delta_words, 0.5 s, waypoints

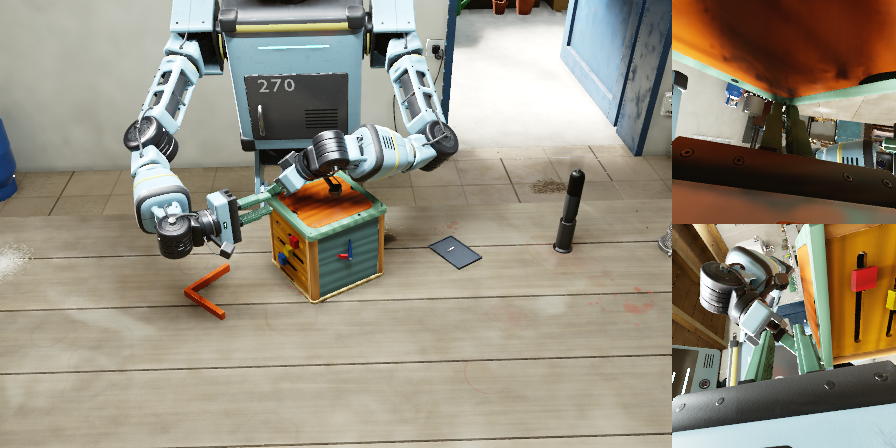R -168 806 1241, 84 -1 54, 1 100 1, 24. L -161 835 1346, -66 66 36, -46 3 -89, 6. Base. Camera 1049, -1 57 82, 100 2 0

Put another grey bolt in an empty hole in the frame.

L down 3 close 6 B500500500
